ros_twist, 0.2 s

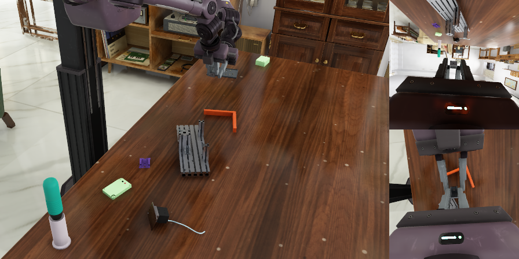R 476 -10 248, -1 42 -91, 100 0 0, 17. L 477 9 228, 1 -91 -42, 100 1 0, 30. Base. Camera 877 -1321 873, -28 79 -54, 93 36 4

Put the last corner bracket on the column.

right_twist: {linear: {x: 0.000, y: 0.000, z: 0.000}, angular: {x: 0.00, y: 0.00, z: 0.00}}
right_gripper: {position: 0.000}
left_twist: {linear: {x: -0.006, y: 0.140, z: 0.052}, angular: {x: 0.10, y: -0.12, z: -0.04}}
left_gripper: {position: 0.030}
cmd_vel: {linear: {x: 0.000, y: 0.000}, angular: {z: 0.00}}
